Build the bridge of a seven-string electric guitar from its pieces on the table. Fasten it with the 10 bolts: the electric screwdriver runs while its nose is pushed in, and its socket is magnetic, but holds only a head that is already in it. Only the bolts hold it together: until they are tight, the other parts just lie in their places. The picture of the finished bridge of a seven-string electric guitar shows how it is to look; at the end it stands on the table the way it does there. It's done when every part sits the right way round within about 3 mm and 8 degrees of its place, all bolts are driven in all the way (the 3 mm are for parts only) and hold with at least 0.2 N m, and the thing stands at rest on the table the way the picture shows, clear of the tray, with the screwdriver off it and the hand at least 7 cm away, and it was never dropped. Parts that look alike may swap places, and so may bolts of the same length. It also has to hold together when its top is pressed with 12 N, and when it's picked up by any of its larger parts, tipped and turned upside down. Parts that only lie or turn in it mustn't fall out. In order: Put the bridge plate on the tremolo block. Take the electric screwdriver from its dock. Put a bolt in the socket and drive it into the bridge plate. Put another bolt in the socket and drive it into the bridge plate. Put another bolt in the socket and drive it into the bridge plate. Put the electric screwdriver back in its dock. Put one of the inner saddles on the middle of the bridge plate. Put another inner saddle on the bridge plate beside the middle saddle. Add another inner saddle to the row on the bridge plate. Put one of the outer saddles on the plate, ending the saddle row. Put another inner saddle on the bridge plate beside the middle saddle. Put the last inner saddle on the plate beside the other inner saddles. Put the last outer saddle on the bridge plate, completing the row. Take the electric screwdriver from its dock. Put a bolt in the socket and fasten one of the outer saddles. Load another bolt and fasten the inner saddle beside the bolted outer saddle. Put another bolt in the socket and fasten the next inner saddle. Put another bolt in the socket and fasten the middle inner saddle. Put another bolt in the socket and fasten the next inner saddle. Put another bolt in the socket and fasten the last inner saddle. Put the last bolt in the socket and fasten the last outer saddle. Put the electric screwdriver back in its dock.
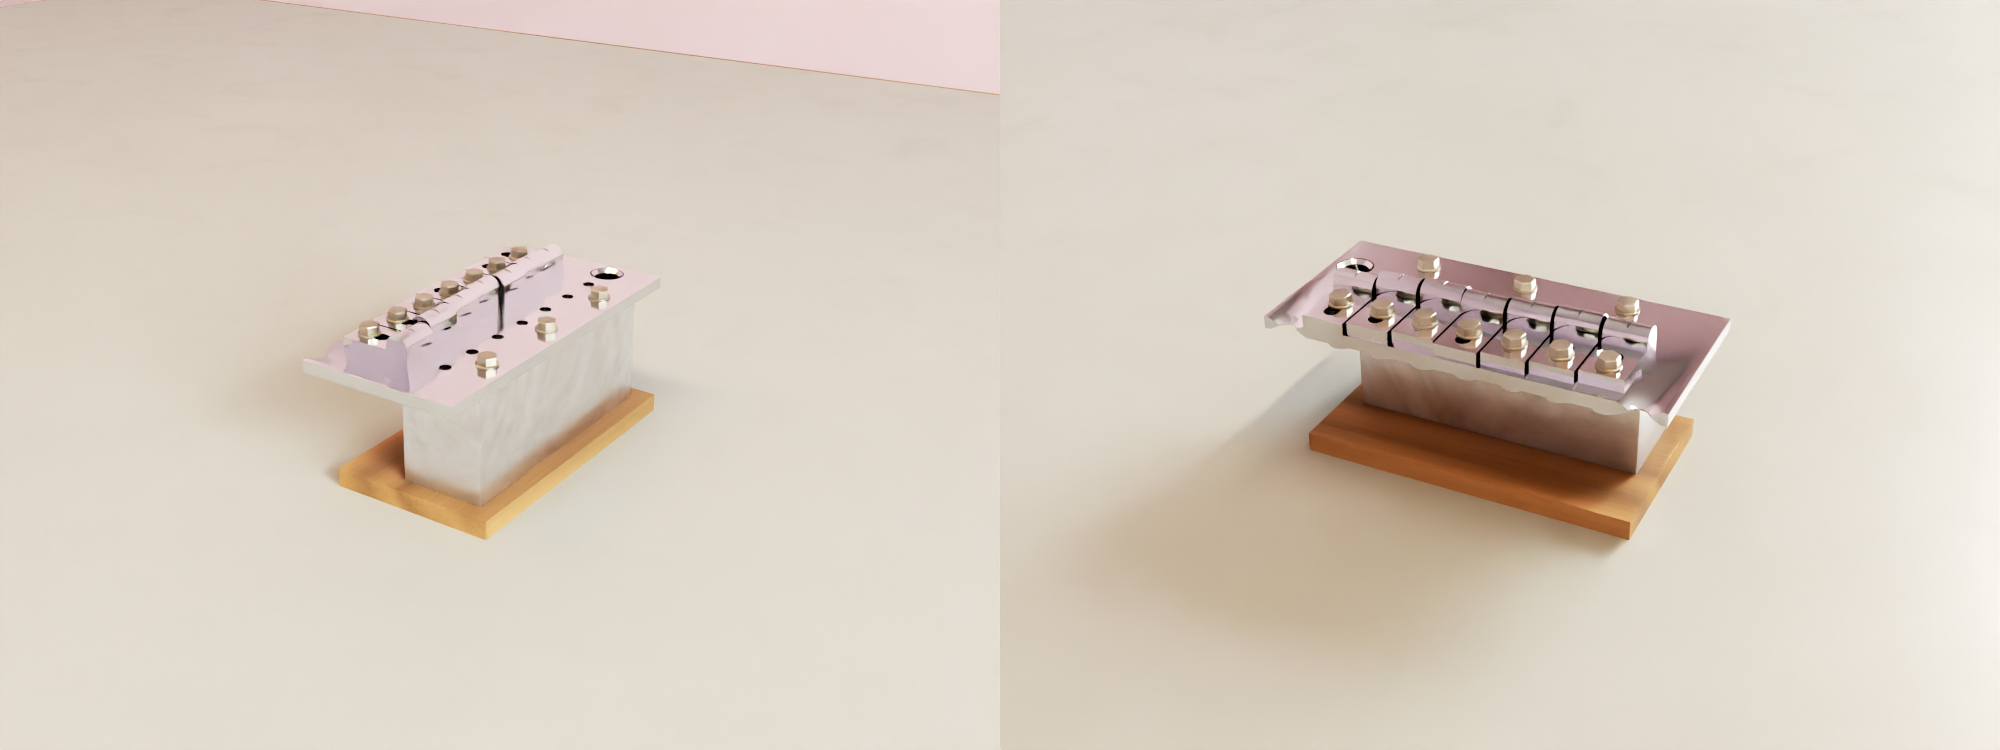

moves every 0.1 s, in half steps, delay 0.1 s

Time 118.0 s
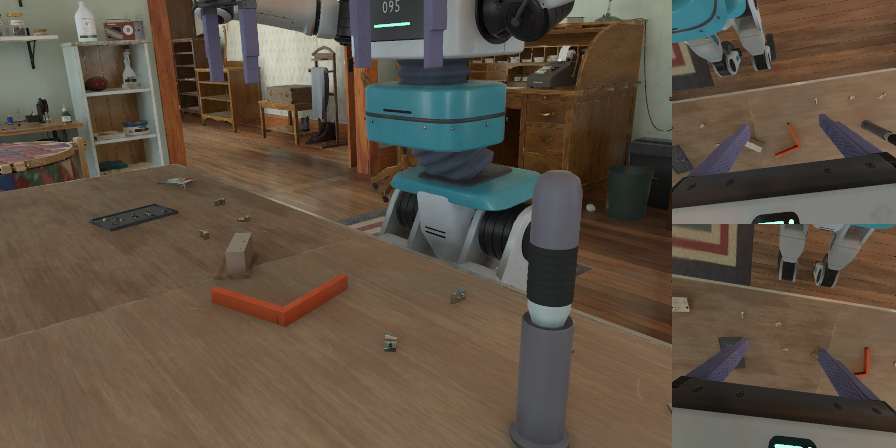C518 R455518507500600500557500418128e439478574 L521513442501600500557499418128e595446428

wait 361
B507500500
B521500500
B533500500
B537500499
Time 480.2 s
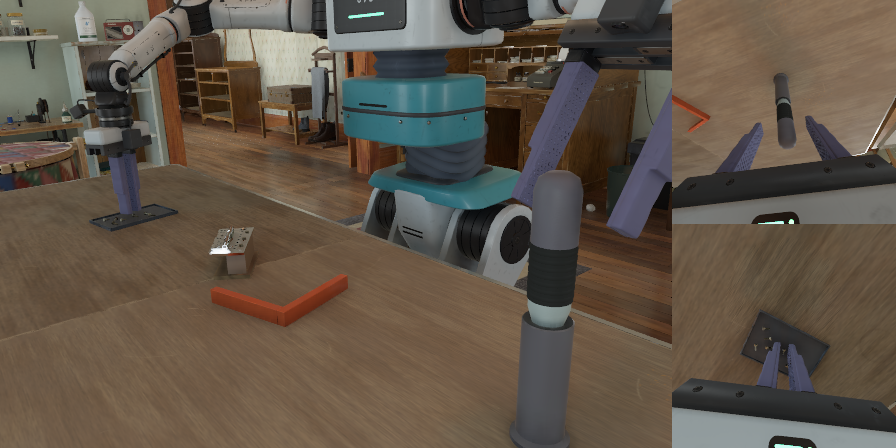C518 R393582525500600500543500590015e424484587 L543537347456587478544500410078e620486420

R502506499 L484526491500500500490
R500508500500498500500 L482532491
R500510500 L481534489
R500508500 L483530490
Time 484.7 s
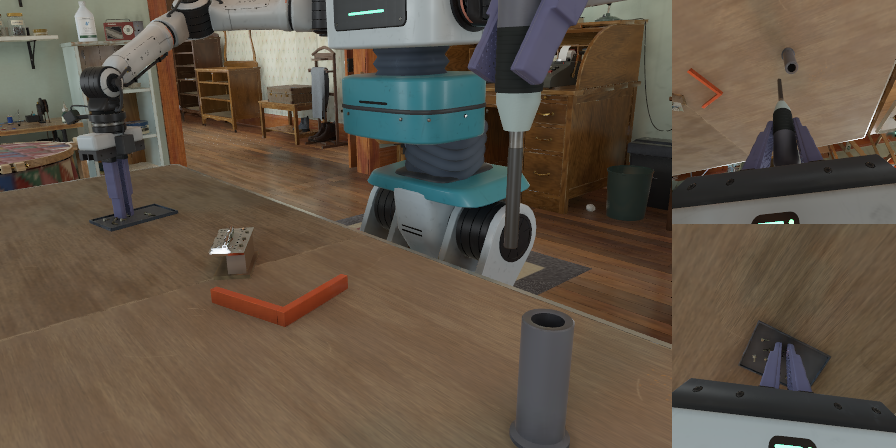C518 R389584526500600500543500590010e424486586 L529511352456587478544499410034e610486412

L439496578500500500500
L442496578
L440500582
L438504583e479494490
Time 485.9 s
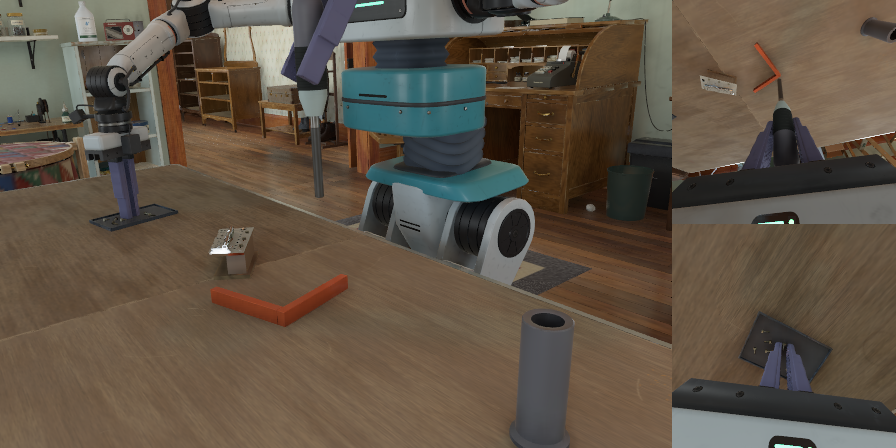C518 R393584524500600500543500590010e424485586 L489512406456587477545499411034e588484404

Re501506504 L442502583
R498502501500500500490 L440496582e413478501
Re499504503 L438504583
L435500583
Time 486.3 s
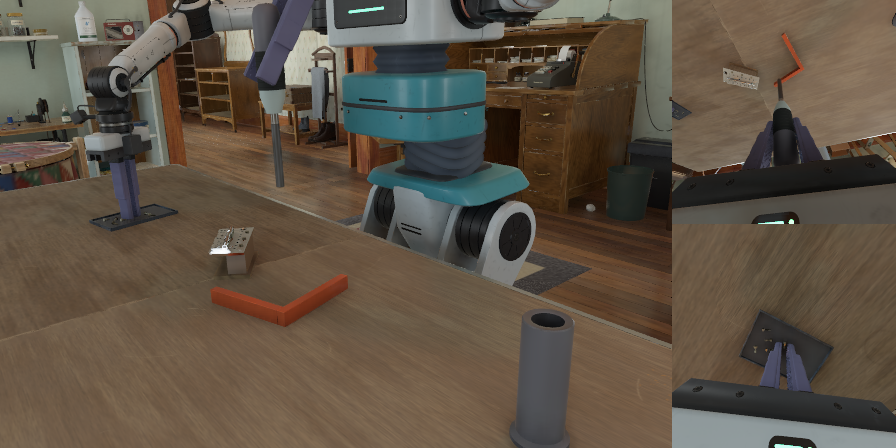C518 R393584524500600500543500590010e424486586 L476514424456587477545499411034e569481403

L437504581
L441508581
R500502500 L441504581
L443502577
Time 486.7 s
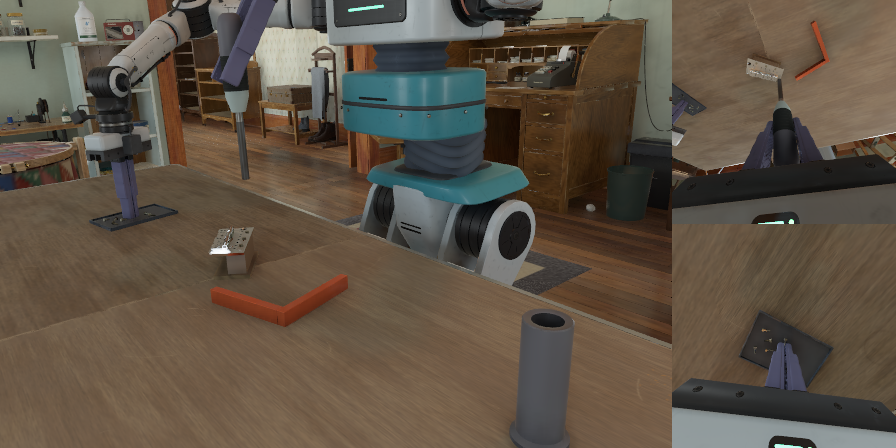C518 R393584524500600500543500590001e424485586 L460515444456587477545499411034e542477409

L450504565
L458508552
L469510540
L482510527e480498516
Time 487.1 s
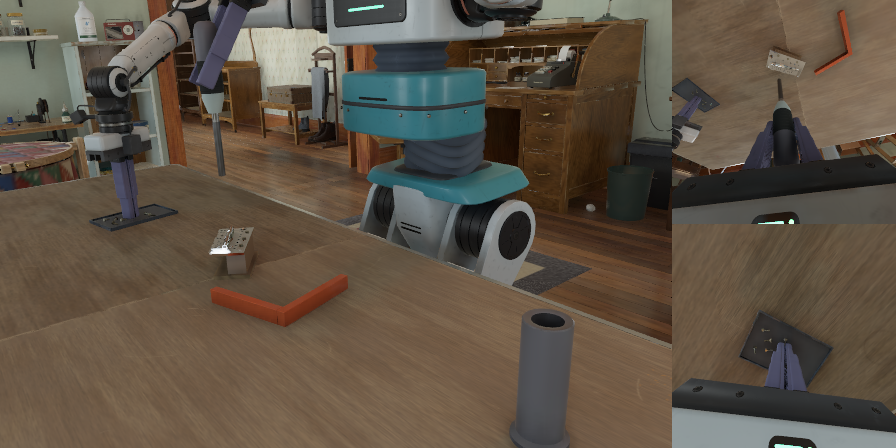C518 R393584524500600500543500590002e424485586 L451516456456587477545499411034e530476415

Re501500502 L489508512
L496504505
L498500501
hold
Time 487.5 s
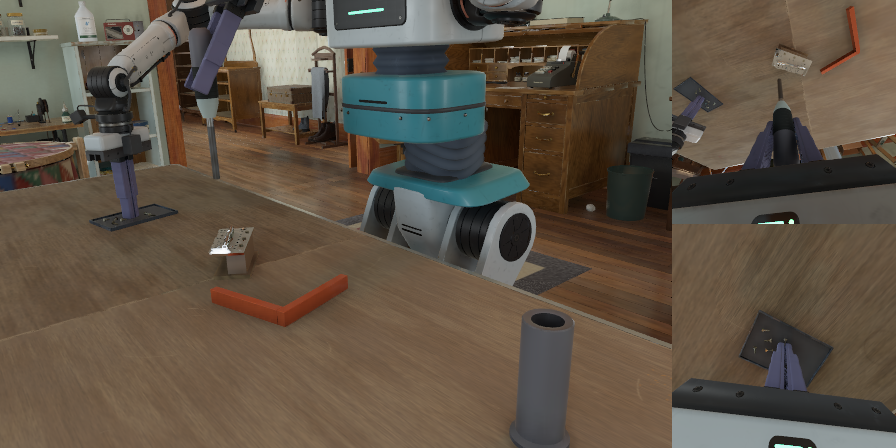C518 R393584524500600500543500590002e424485586 L449518458456587478544499410034e527476417

hold
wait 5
R500498500 L503496508
R502494499497498499500 L504494517
R507482496493490497500 L504492531
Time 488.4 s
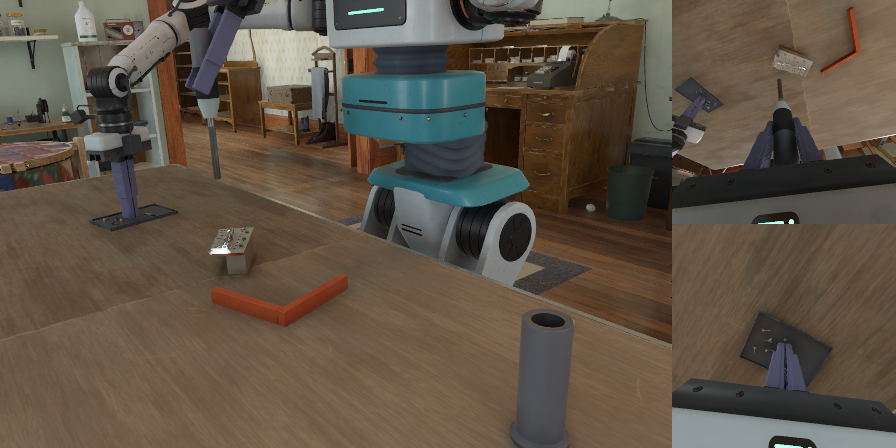C518 R393584524500600500543500590002e424485586 L450518459456587478544499410034e527476417

R512468492489480498500 L506490544
R522456485481466496500 L508494550
R531444479472454495500 L508498555
R543442471465442495500 L506500549
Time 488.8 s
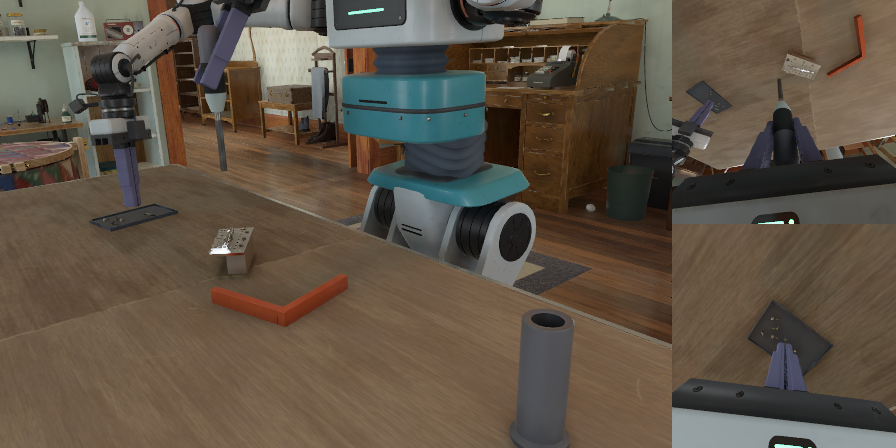C518 R397576522503599489524510596002e425484592 L451517469456587478544499410034e522475421

R554444461457432498500 L507502539
R561454454452426504500 L506504523
R564468452448426509500 L504506509
R566480451444428514500
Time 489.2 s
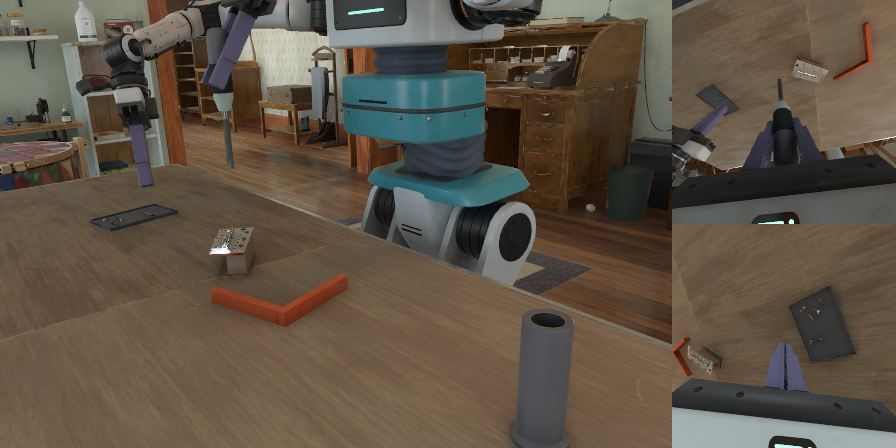C518 R409565513515591462474541587002e428485605 L452518476456587477545499410034e517474426

R572488449440432519500
R575494447438436525500
R574498445435440529500 L500498500
R571500445435446532500
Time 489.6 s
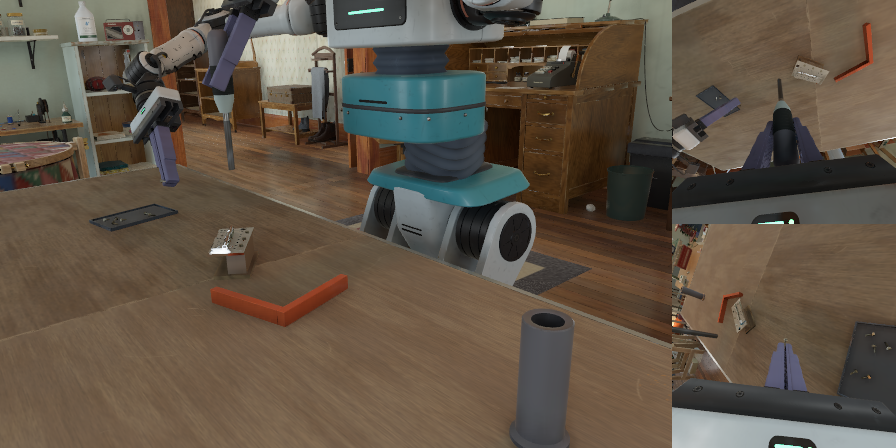C518 R427562501530568433428562531002e433496613 L452518476456587478544499410034e517474426

R572500446435454537500
R572500446433460540500
R571498447433464543500
R568496451436470541500e519578489
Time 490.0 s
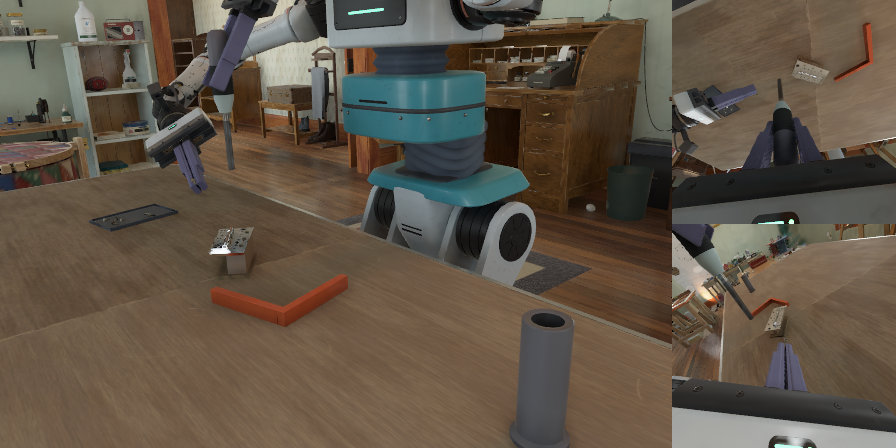C518 R443562490538540416411539478002e436510613 L452518476456587478544499410034e517474426

R567496452444478538500
R557494459454484531500
R542492466465488524500
R526494475478494515500
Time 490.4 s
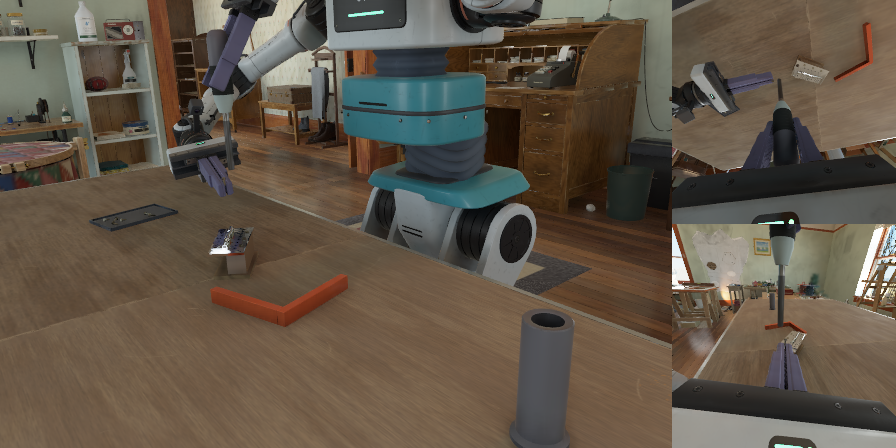C518 R454562481542520411409509459002e440522611 L452518476456587478544499410034e517475426

R516496484490498507500
R507496493
hold
hold
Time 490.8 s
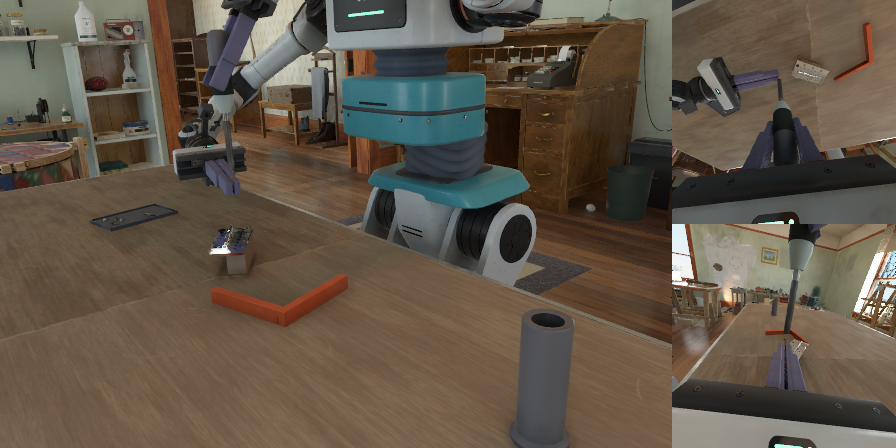C518 R457561478542516411410502457002e442527608 L452518476456587478544499410034e517475426

hold
hold
R500500500
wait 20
L501494502
L501486502
L502482499
L503486498e506486498
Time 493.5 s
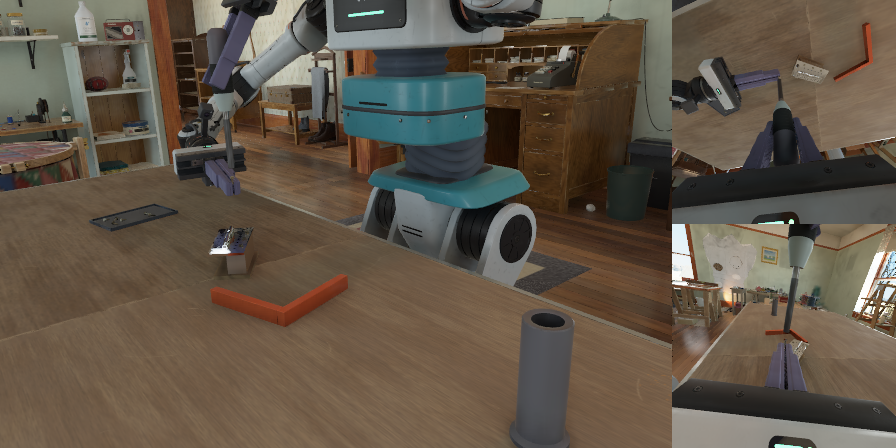C518 R457561478542516411410502457002e442527608 L452517476456587478544499410034e517474426

L503490498
hold
hold
hold
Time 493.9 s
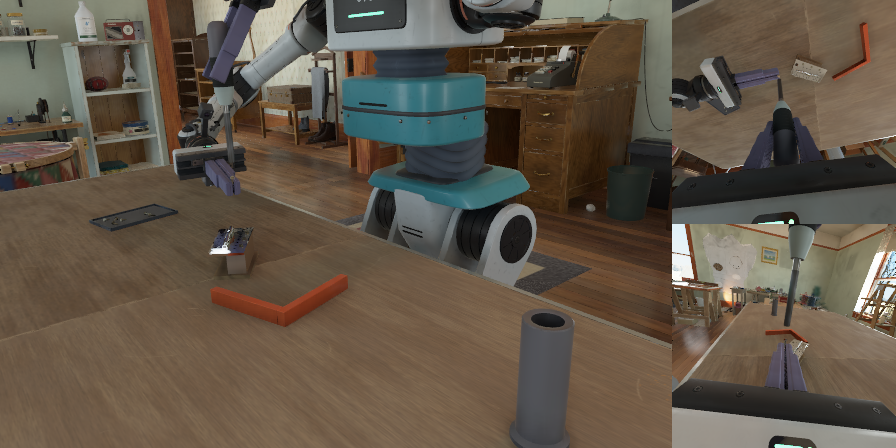C518 R457561478542516411410502457002e442527608 L453515476456587478544499410034e518472426

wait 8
R499500503
R499500506
R496500512
R489500519501500502500
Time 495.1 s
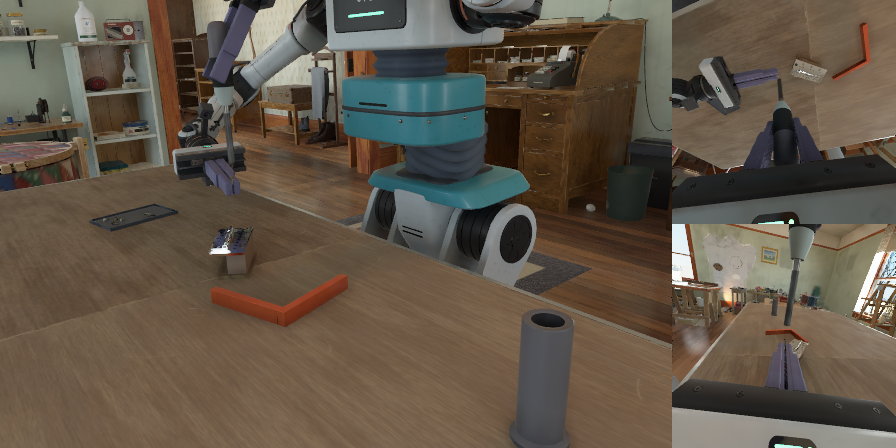C518 R456561479542516411410502457002e442527609 L453515476456587478544499410034e518472426

R478498525504498507500
R468498531509498513500
R456500539515496519500
R443502548521494524500
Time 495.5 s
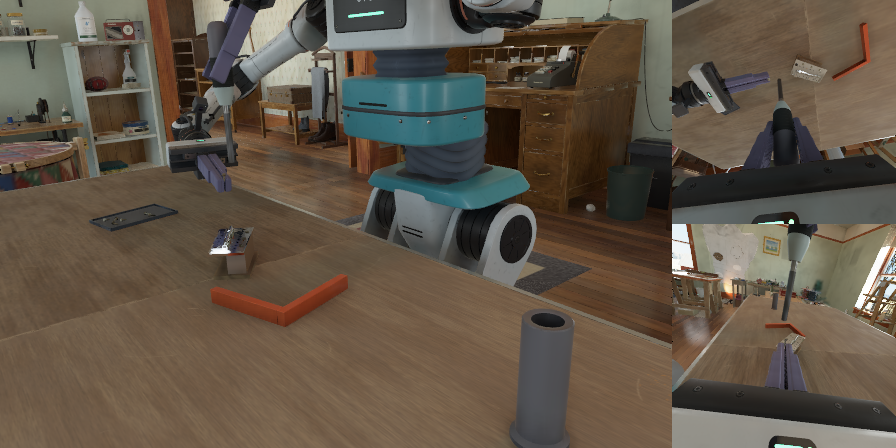C518 R451561485542524412410497457002e441523613 L453515476456587478544499410034e518472426

R434504552525492529500
R431508552528492534500
R428510551531490535500
R424508552534488535500e483452492
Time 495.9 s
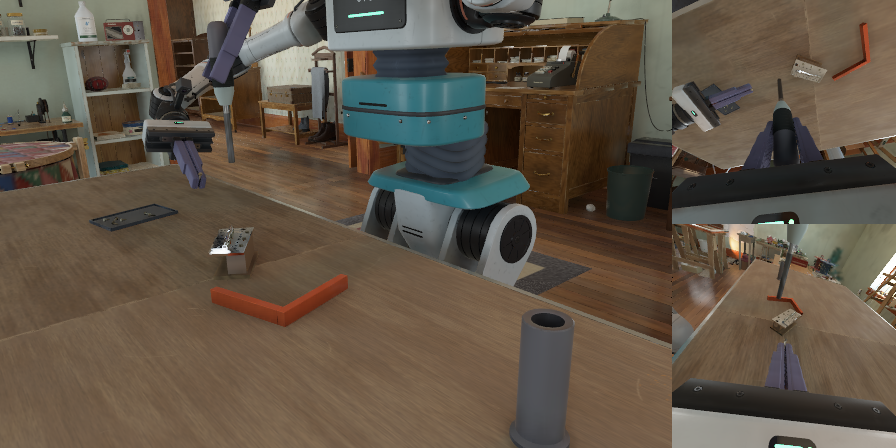C518 R434562498537552423416485448002e437508616 L453515476456587478544499410034e518472426

R422508553534486535500
R425508553534484535500
R428510554534484532500
R429510553536482531500 L500498500
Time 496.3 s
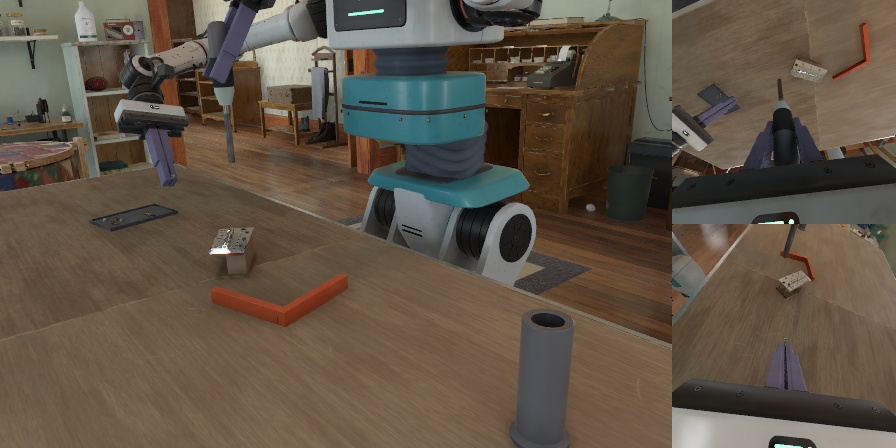C518 R417564510528578444427479435002e433501613 L453515476456587478544499410034e518472426

R432514549536480531500
R432520546536480529500
R434528542537480526500
R439536539537480526500e481488450
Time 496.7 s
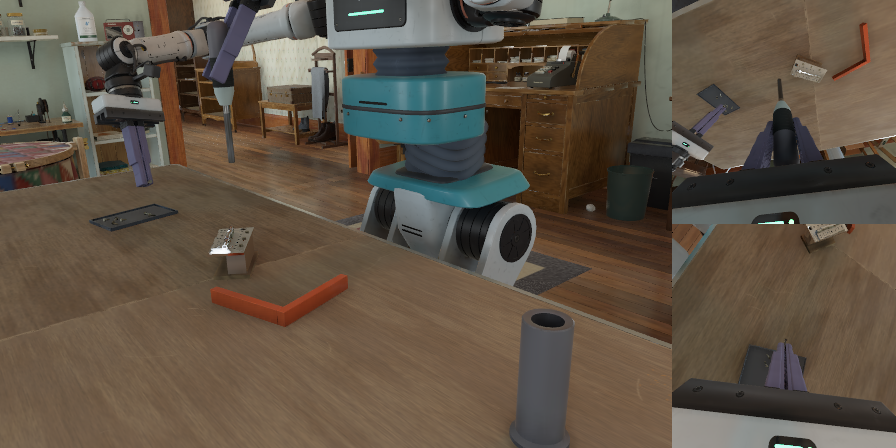C518 R404567519517593467440484421002e430498607 L453515476456587477544499410034e518472426

R447542536534480525500
R457546529531482520500
R469544521525486515500
R478540515517488510500
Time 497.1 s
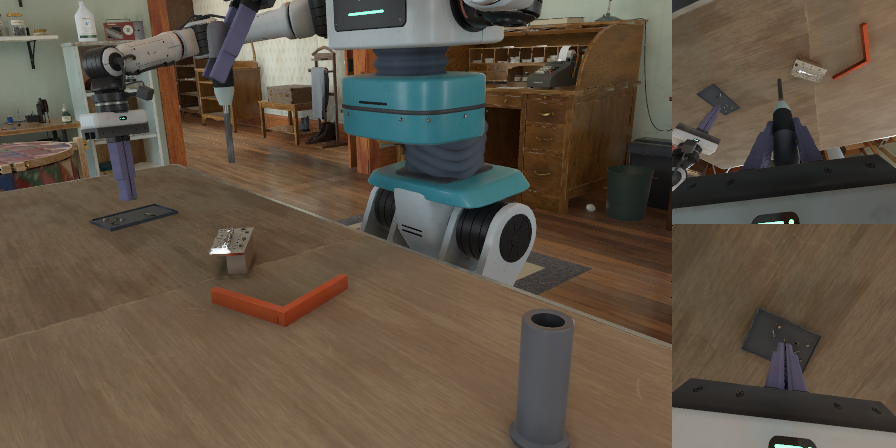C518 R392577527504600495455497411002e426498595 L453515476456587477544499410034e518472426

R486532512512492507500
R494524506
R499516503
R500510500
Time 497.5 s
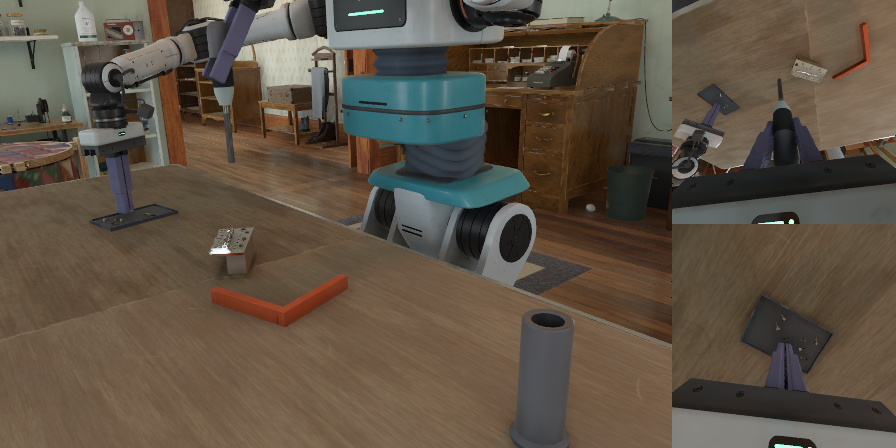C518 R390583529501600500458500409002e426500592 L453515476456587478544499410034e518472426

R502504499500500500515
R502502499500500500511
hold
hold
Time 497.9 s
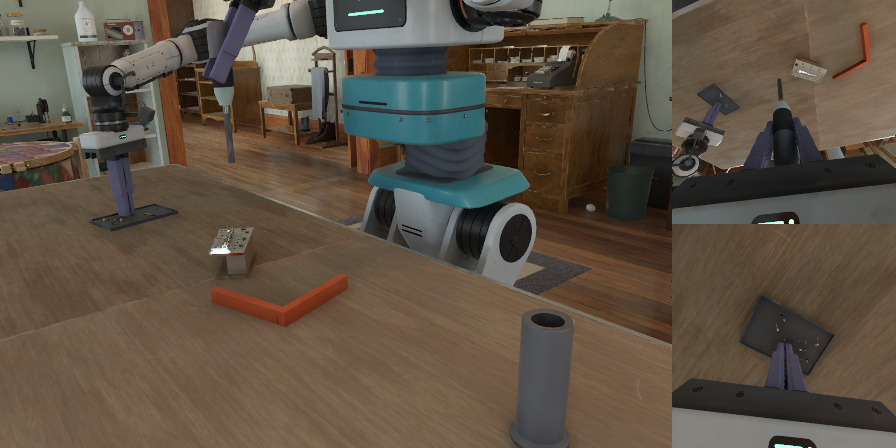C518 R390584529501600500458501409008e426500592 L453515476456587478544499410034e518472426

hold
hold
hold
hold
